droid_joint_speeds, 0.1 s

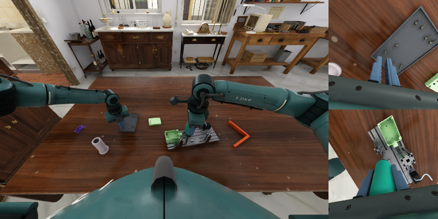R joints 80 38 -84 116 -97 93 -7, 389 -114 173, 0 1 -100, 100 -9 0, 36. L joints 93 38 -126 83 97 -57 -106, 503 249 42, 0 0 -100, 52 -85 0, 9. Torso joints 395. Base. Head 0 45. Camera 110 0 566, 71 0 -71, 0 -100 0

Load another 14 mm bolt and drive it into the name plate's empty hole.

[-0.02, -0.02, -0.01, -0.02, -0.02, -0.01, 0.00, 1.00, 0.00, 0.00, 0.00, -0.01, 0.00, 0.00, 0.00, 0.91, 0.000, 0.000, 0.000, 0.00, 0.00, 0.00]
